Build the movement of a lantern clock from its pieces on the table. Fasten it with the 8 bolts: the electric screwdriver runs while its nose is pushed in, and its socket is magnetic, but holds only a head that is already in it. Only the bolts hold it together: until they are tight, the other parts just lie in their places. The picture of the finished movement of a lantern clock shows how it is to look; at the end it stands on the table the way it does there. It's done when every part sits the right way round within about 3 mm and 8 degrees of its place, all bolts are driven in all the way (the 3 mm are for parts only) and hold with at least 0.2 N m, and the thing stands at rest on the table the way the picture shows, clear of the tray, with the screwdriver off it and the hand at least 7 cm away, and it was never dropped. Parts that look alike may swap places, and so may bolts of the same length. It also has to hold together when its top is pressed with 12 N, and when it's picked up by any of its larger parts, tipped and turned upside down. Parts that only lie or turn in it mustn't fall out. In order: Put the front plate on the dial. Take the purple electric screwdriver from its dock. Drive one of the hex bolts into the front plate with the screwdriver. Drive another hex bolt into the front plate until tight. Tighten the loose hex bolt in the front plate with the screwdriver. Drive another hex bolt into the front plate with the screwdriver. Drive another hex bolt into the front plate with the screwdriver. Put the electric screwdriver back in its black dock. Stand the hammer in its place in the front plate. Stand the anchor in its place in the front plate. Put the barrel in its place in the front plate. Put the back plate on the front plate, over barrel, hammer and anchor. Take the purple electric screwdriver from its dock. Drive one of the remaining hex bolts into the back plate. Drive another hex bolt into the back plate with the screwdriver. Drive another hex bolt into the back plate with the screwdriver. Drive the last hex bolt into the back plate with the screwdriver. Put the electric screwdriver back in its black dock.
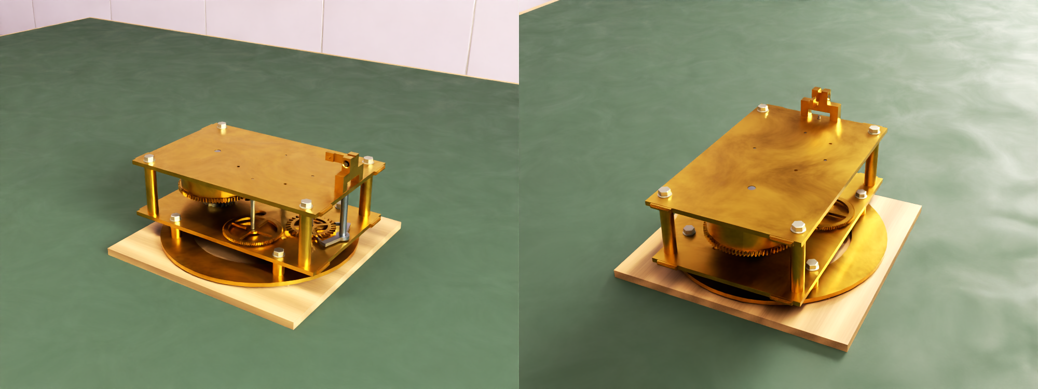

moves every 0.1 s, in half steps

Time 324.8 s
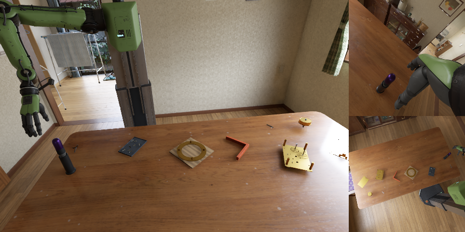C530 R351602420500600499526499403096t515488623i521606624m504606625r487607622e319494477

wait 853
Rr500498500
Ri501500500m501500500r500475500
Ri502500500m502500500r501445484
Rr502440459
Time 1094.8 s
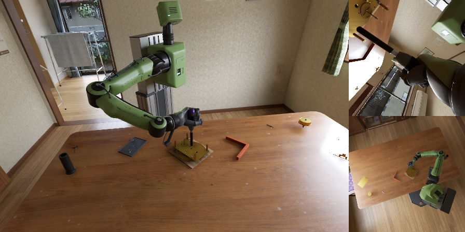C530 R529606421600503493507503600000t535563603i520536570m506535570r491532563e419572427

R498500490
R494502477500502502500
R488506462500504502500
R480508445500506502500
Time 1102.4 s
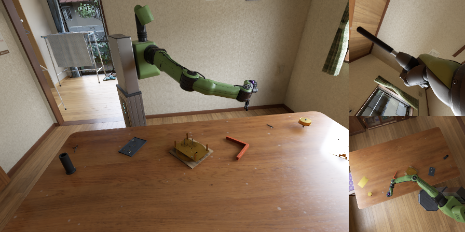C530 R625608510594504533467504594000t535563603i520537569m506535569r491533563e518582480

R495502456500504500500 B500500529
R496502452500504500500r498511492 B500500521
R495502450500504502500m499508489 B500500513
R493502450500506502500
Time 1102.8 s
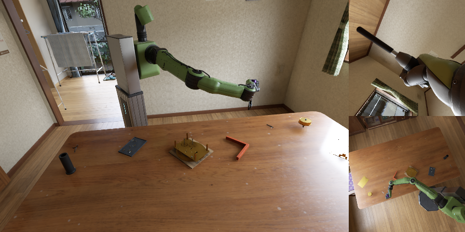C530 R628609512593504537463503593000t535563603i520537569m506535569r491533563e524583486

R493502448 B503500498
R491502449498506500500r499511491 B507500490
R492502453 B512500483
R490502455500504502500 B517500477
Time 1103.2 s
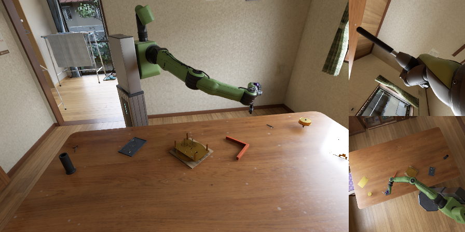C530 R627609499595504531469503595000t535563603i520537569m505535569r491533563e524583486

R489500455500506502500 B523499471
R487500458 B527499464
R486500460500504500500i501509487 B531499459
R485500467500504500500m500508489 B536499454
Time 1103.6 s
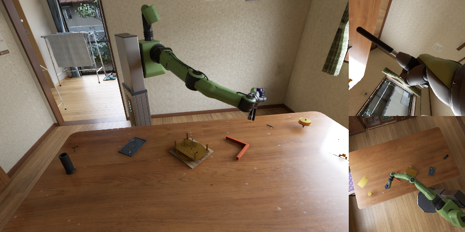C530 R624610477598504519481503598000t535563603i520537569m505535569r491533563e524584483

R484502469500504500500 B540498448
R481500468500504500500 B544498442
R479500468500506500500 B548497438
R480498472 B552497434
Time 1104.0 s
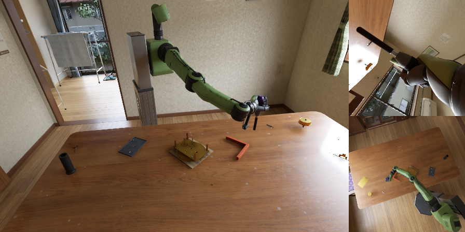C530 R616610450600503499501503600000t535563603i520537569m505535569r491533562e523584479

R480500478500504502500m501508490 B554496430
R481500482500504502500 B557496427
R481500482 B560496424
R482498486498504500500 B562495421
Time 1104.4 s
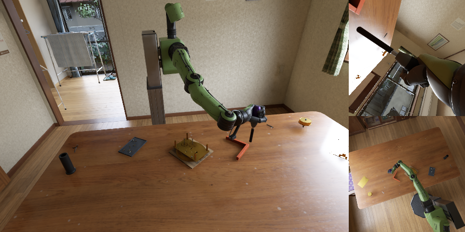C530 R600610422597503476524502597000t535563603i520537569m506535569r491533562e522585474

R482500488 B564495416
R479500489500504502500m500508490 B566495415
R483498492 B567495415
R491498496 B567494413
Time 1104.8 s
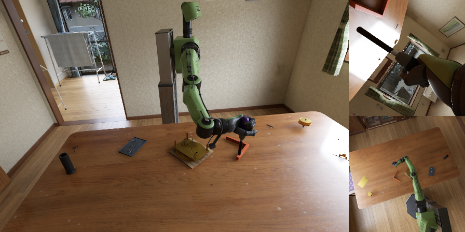C530 R577610397587504451549503587000t535563603i520537569m506535569r491533562e518585469

R491498498500502500500 B568494412
B568494413
R500500500 B567494415
B567494415
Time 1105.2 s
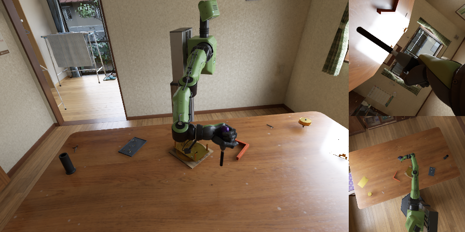C530 R550610380571503430570503571000t535563603i520537569m506535569r491533562e513585465

R504498501 B566494416
R506498500500500502500 B564494418
R508498500m499508490 B563495421
R512500499502498500500 B561495424
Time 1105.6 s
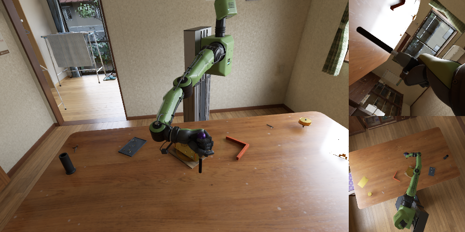C530 R524610370552503414586503552000t535564603i520537569m506536569r491533562e507584462

R517498496 B558495425
R515498494500498502500 B555495428
R515498496500496502500 B553496434
R525498494 B550496439
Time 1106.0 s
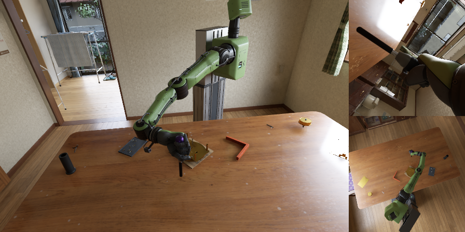C530 R501610366534503406594503534000t535564603i520537569m505536569r491533562e501584461

R530498488502496500500m500508490 B545497444
R530494488500496500500 B541497449
R530498488500496500500 B537497455
R531494486500496502500 B533498461
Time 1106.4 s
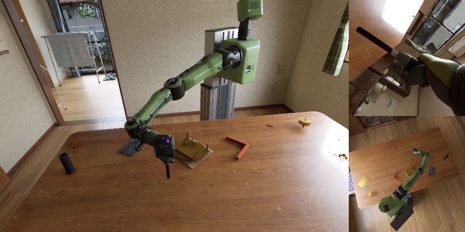C530 R487610364520503402598503520000t535564603i520537569m505536569r491533562e496584461

R537496484502496501500 B529498469
R543496483502496500500 B525499474
R541496483502496500500 B519499480
R539496484500496500500m501508491 B514499486
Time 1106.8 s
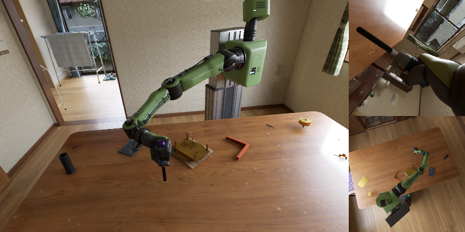C530 R484610360514504401599503514000t535564603i520537569m505536568r491533562e494584460

R534494487500496502500 B509499490
R532496490 B505499495
R527496491502498500500 B501499494
R508498500i502509487 B499499483
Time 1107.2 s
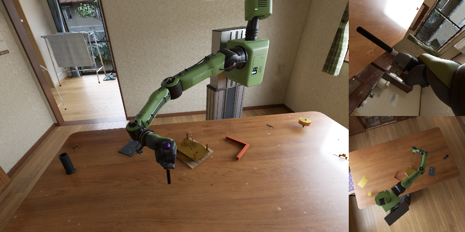C530 R489609356515504401599503515000t535564603i520537569m506536569r491533562e494582460

R471500516500502500500 B499499467
R434500533500506500500m500508490 B500499452
R421502545500508500500 B500499442
R432500548502508500500 B500499434
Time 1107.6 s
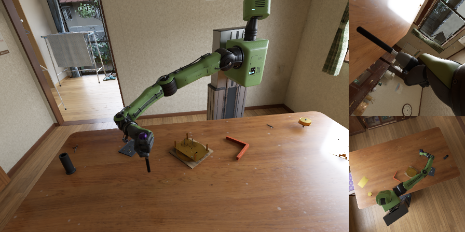C530 R459610378499503400600503499000t535564603i520537569m506536569r491533562e486584473

R447496544502508500500 B500499427
R462494539500506500500 B500499424
R477498531500506500500m499508490 B499499424
B499499426
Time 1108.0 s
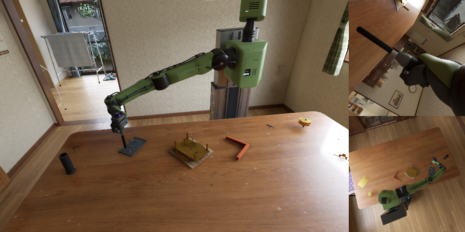C530 R422610421473504404596502473000t535564603i520537569m506536568r491533562e476584498

R500498500 B499499430
R511498485500498502500i501509488 B499499437
R519498468502496501500 B499499448
R526496450502494500500 B499499460
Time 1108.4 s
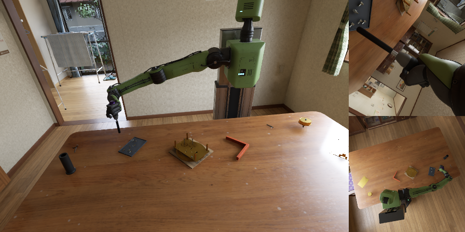C530 R406610453457503410590503457000t535564602i520537569m505536568r491533562e473584522

R534496433502492500500r499511493 B499499474
R542496423502492500500 B499499488
R544494423502492500500
R541494436502494500500
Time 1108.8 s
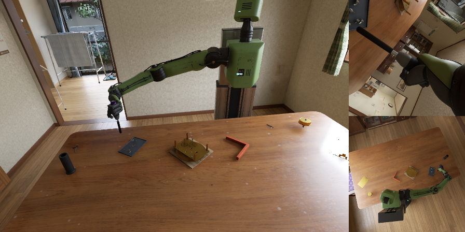C530 R410610448458504409591503458000t535564602i520537569m505536568r491533562e472583528

R531496459502496500500m500508491
R516498483
R507500494500498500500
hold
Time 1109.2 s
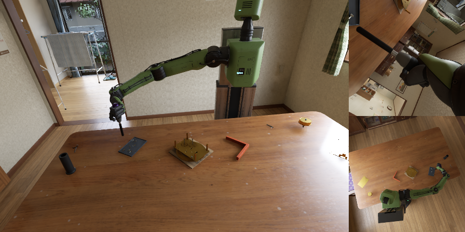C530 R414609442459504409591503460000t535564602i520537569m505536569r491533562e472583528

Rr499510492
Rm501508490
hold
B500500500
hold
R502498500
hold
Rm500508490
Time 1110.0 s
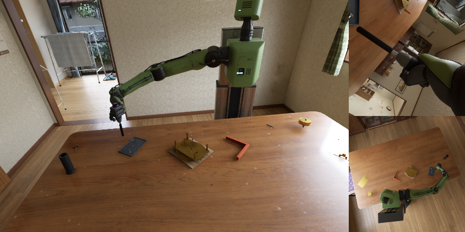C530 R414609442460503408592503460000t535564602i520537569m506536568r491533562e472583528

hold
hold
hold
Rm499508490
hold
hold
hold
hold
hold
hold
hold
hold
Rm500508490
hold
Rr499510492
hold
hold
Rm501508490
hold
hold
hold
hold
hold
hold
Rm500508490
hold
hold
Rm499508490
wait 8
R498504499500504500500m500508490
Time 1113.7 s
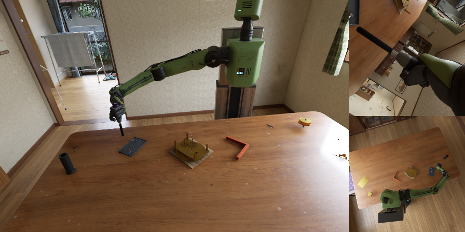C530 R414609442460503409591503460000t535564602i520537569m505536568r491533562e472583528

R493512498500508500500
R486524495500514500500
R479534491502520500500
R475540490502524500500
